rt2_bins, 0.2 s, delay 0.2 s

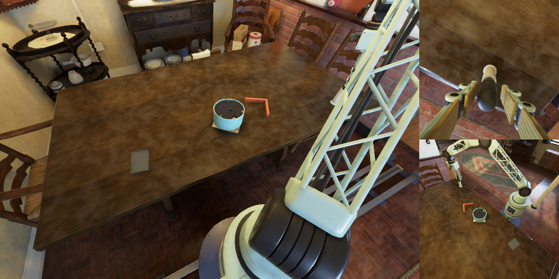R 473 -839 155, -16 -5 -98, 37 -93 -1, 56. Base. Camera 48 180 670, 56 -25 -79, -41 -91 0

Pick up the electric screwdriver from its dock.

0 128 128 128 128 128 128 232 128 128 128
